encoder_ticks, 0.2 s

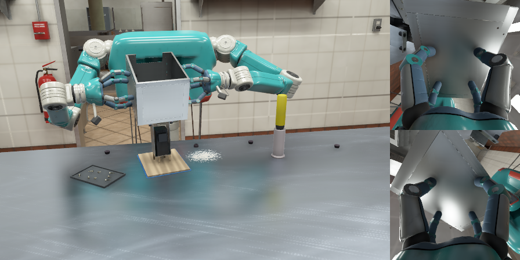R joints 40 25 -2 88 118 -87 -130, 464 -125 1028, -20 98 1, -93 -20 30, 90, tips 0 -52 123, 53 0 123, 0 52 123, -50 0 123. L joints 41 54 -39 121 -61 22 19, 428 53 1027, 20 -98 -1, 91 18 38, 90, tips 0 52 123, 53 0 123, 0 -52 123, -50 0 123. Torso joints 380. Base. Camera 1452 -34 1229, -94 11 -33, 13 99 -2
2501,2331,2023,3053,3393,1056,571,90,0,-52,123,53,0,123,0,52,123,-50,0,123,2519,2659,1603,3422,1353,2297,2269,90,0,52,123,53,0,123,0,-52,123,-50,0,123,380,0,0,2048

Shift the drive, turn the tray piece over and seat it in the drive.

2517,2352,1985,3073,3414,1098,741,89,0,-52,123,55,0,124,0,51,124,-56,0,124,2580,2686,1547,3428,1387,2242,2426,88,0,52,124,52,0,124,0,-50,123,-53,0,124,381,0,0,2048
